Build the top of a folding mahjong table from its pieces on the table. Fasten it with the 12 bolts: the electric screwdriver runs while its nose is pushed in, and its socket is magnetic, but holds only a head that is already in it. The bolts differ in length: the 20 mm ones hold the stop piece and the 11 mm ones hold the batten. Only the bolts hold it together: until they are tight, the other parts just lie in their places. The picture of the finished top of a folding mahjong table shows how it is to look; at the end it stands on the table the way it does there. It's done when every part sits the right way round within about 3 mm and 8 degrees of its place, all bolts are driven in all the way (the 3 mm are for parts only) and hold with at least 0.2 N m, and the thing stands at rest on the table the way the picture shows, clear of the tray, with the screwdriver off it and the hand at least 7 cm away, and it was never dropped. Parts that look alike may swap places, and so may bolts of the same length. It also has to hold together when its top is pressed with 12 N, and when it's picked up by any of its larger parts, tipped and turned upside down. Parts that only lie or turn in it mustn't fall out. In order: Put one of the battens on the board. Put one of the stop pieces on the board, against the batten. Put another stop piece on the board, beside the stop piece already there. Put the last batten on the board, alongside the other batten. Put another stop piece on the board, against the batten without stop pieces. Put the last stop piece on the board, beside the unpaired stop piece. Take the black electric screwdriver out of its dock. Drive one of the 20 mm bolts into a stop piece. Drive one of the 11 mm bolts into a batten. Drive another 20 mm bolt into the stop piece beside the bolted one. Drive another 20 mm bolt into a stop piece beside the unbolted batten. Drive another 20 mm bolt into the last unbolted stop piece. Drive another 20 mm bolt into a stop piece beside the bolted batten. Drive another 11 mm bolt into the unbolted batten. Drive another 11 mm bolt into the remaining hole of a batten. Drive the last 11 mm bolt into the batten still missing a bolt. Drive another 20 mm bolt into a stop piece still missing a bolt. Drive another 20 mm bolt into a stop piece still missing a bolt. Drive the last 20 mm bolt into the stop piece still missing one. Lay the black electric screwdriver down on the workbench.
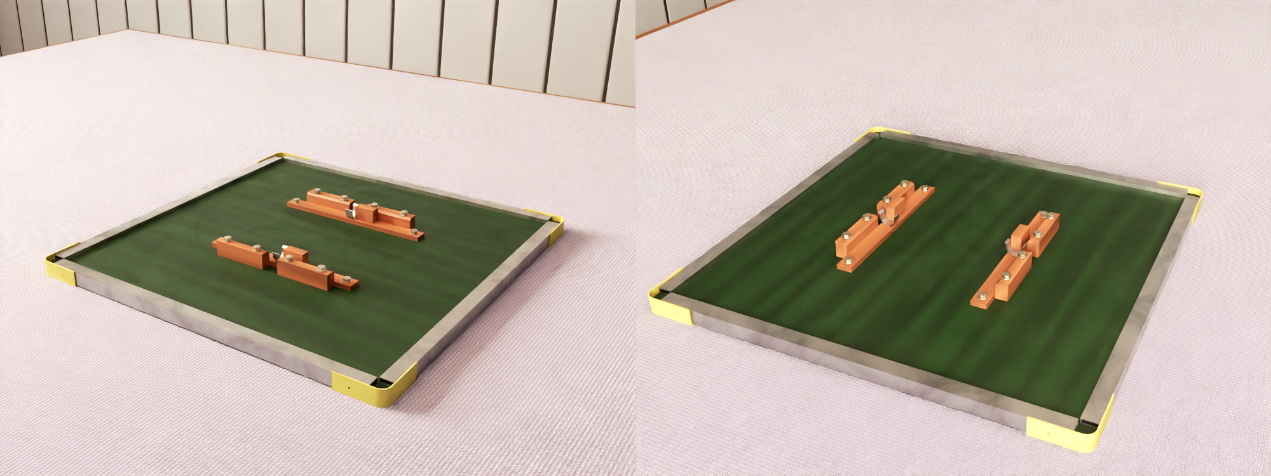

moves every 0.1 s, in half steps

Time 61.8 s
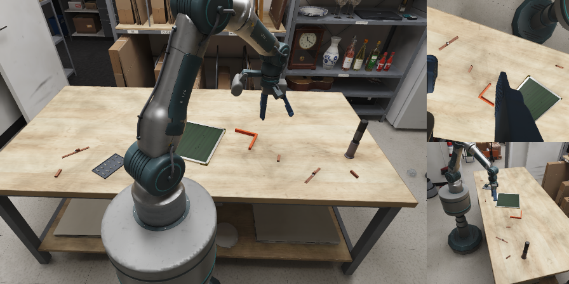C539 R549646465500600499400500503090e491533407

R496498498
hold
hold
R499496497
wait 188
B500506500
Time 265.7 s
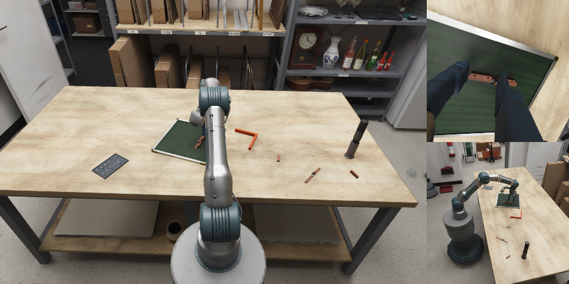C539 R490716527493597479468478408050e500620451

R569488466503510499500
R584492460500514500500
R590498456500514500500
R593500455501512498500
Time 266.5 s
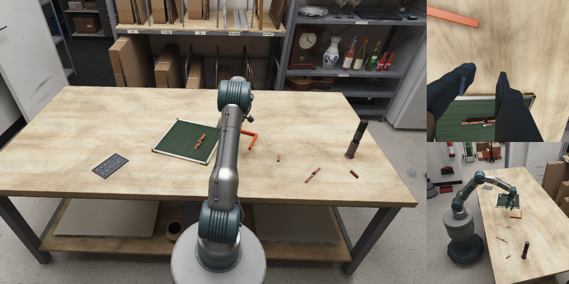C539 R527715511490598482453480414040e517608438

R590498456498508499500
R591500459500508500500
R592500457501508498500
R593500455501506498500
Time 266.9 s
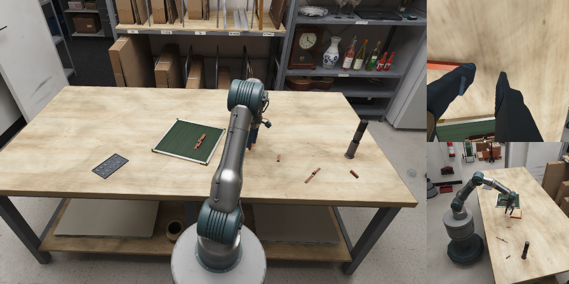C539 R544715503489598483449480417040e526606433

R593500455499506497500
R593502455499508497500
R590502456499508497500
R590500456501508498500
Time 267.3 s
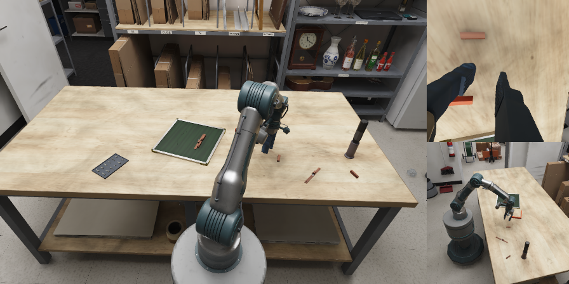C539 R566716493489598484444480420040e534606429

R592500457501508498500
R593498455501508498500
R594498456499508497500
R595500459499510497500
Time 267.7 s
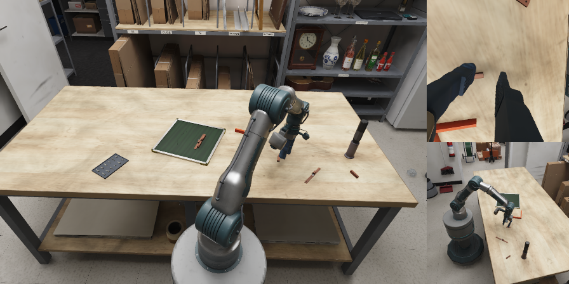C539 R586716484488598485439481423040e544607426

R593502458501510498500
R591500459501512498500
R580500462501512498500
R567504469499510497500
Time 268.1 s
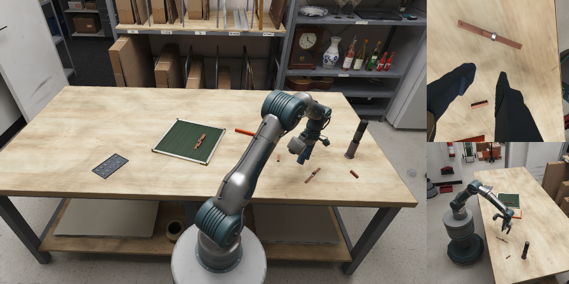C539 R605717476487598487433481429040e554611423

R553508475499508497500
R540508482
R521512490501502498500
R503512499
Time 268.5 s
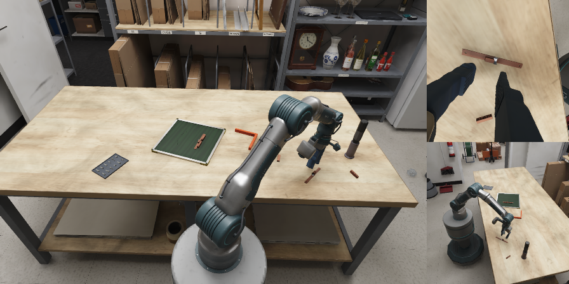C539 R614719472487598487430481431040e559614422

R495510502
hold
hold
hold
hold
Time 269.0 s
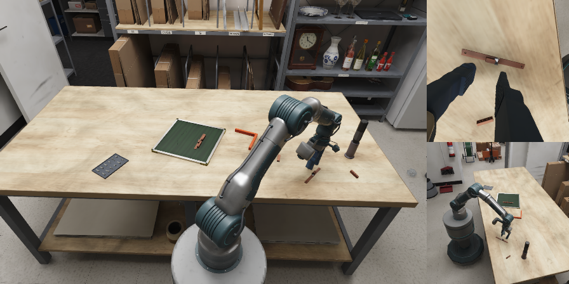C539 R613721472487598487430482431040e559615423

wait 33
R499498497500500500503
R505502491500500500503
R511508483500500500497
R514518478
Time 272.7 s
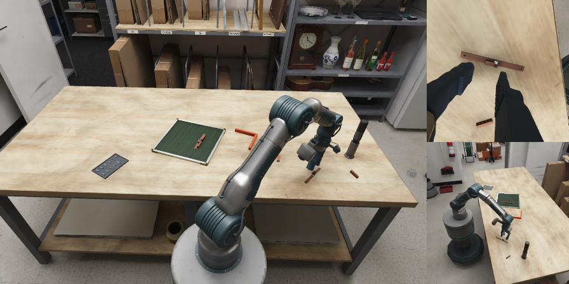C539 R615722471487598487430482431043e560615422

R514524478501498498500
R510524485
R505520491
R500514496
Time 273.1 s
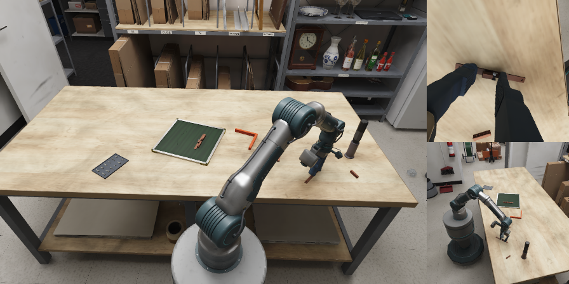C539 R617728468488598487430482431037e562617422

R499508497
R499502497
hold
hold
R499502497499500502463
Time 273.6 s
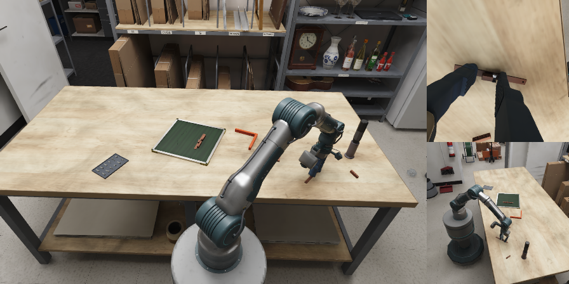C539 R617729468488599488430483430037e562617422

hold
hold
hold
R496498498
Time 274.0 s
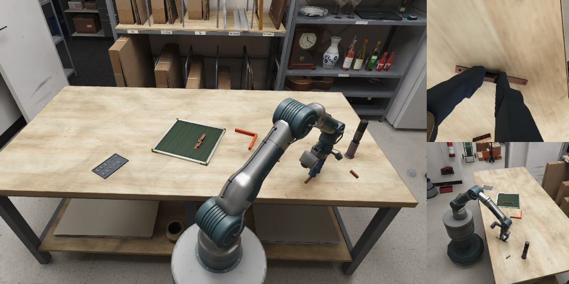C539 R617729468487598487430482430024e563618422

R496488498
R496476498
R499468497
R499472497
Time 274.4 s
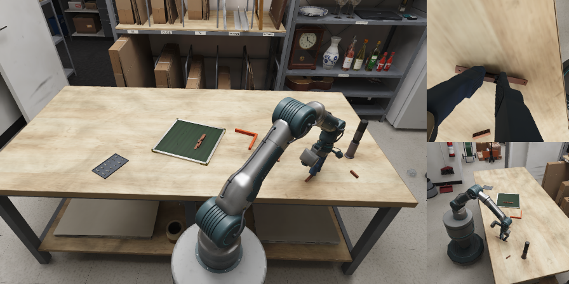C539 R617725468487598487430482431023e562616421

R498482499
R498490499
hold
hold
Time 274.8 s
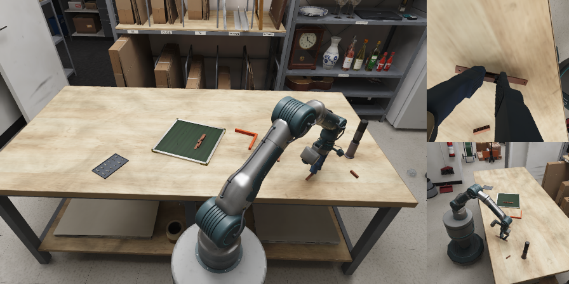C539 R617723468487598487430482431023e561615421

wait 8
R493492501500504500500
R484486505500506500500
R467482512501518498500
R450486519500532500500
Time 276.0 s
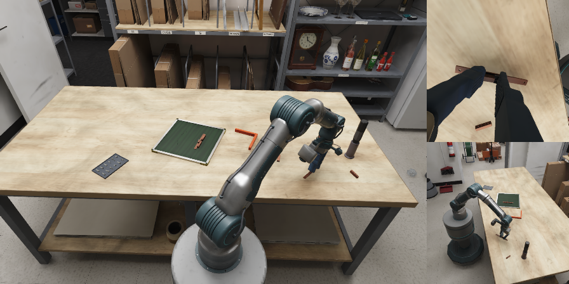C539 R614722469487598488426482435023e559614421

R434488529500546500500
R424492535499554502500
R413492539502558501500
R407492538502558501500
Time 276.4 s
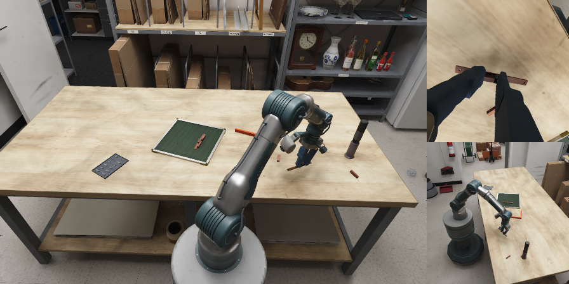C539 R599720476484598493407482467023e552609421

R401490539502554501500
R399492543501550503500
R399494545501546503500
R399494543502544501500
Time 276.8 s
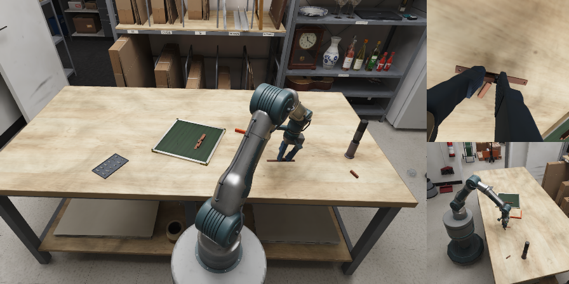C539 R581719484483598498402483500023e541604422

R399494540502542501500
R400494541502540501500
R402494542501538503500
R402492542502536501500
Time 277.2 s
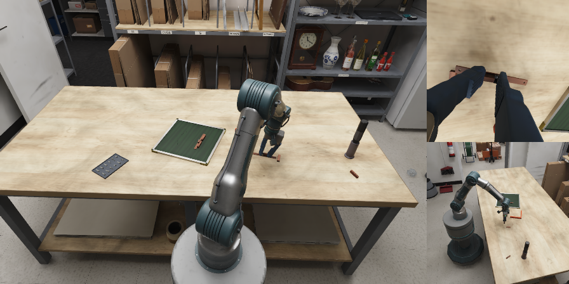C539 R558719494484599504407483533023e531600422

R400492541502536501500
R402492542502536501500
R403494540502536501500
R402494542502536501500
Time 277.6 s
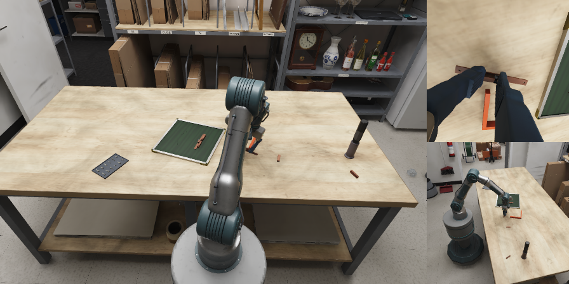C539 R540718502485599508417483553023e522599424

R402492542502536501500
R401492544502536501500
R402492542501538503500
R402494542502538501500
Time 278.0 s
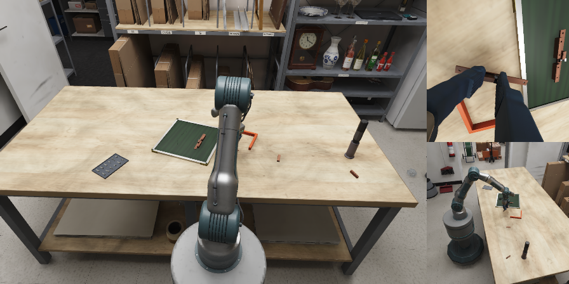C539 R517717513489599512437484576023e513599427

R405496541502538501500
R406496539502540501500
R404494538502542501500
R403494540502544501500
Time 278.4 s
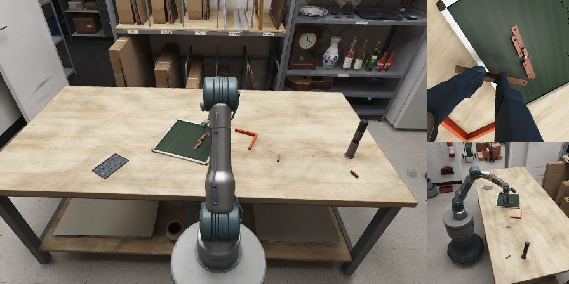C539 R497716521494599515462484591023e503602431

R405496541502548501500
R406496539502552501500
R408496539502554501500
R411498538502556501500
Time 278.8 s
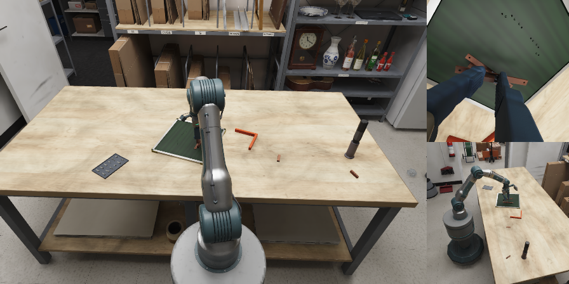C539 R477716530500599517497483599023e493607437

R419502535502554501500
R427504528502546501500
R443508520502532501500
R459514515502518501500
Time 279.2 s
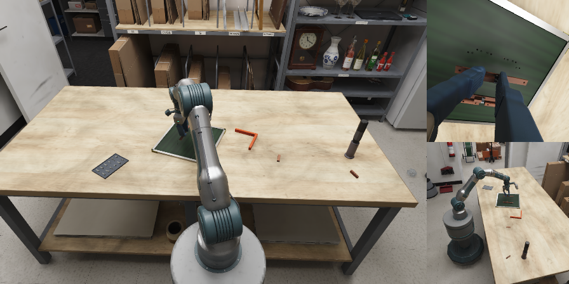C539 R461718537506598517530482594023e483614443

R478518509502508501500
R492518503
R498510499
R501504498
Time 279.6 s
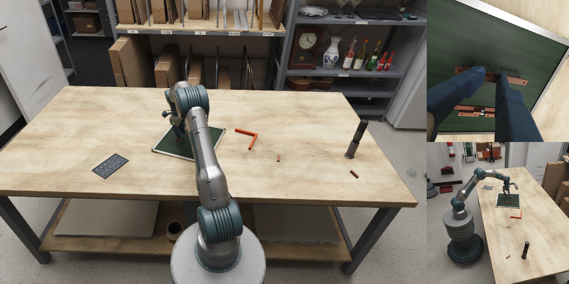C539 R458721538507598517533482593023e481617445

hold
hold
hold
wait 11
R502502496
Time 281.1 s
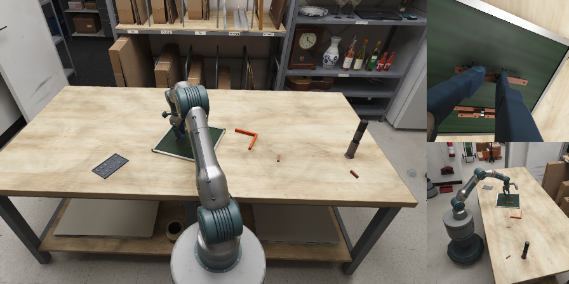C539 R458722538507598517533482593023e481617445

R502510496
R503514499
R503514499
R501510498
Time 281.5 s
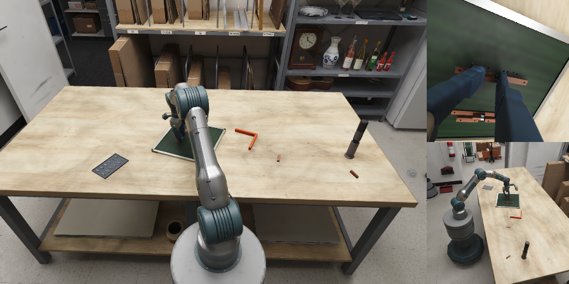C539 R458725538507598517533482593023e481618446

R501506498
R501502498
R503502499
hold
